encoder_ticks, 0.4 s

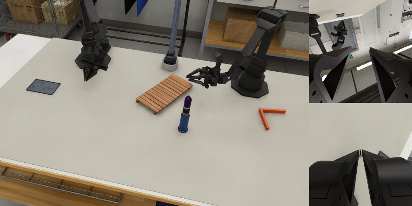R joints 39 -8 131 -40 58 25, 353 -377 99, 41 -37 -83, 47 -70 54, 6. L joints 35 0 141 138 59 10, 333 134 196, 34 -94 1, 91 33 26, 36. Camera 1261 138 887, -72 -12 -69, -21 98 4
2491,1960,3540,1590,2708,2334,6,2450,2052,3648,3622,2721,2159,36

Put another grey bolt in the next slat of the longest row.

2551,1980,3510,1592,2704,2203,2,2450,2052,3648,3622,2721,2159,36
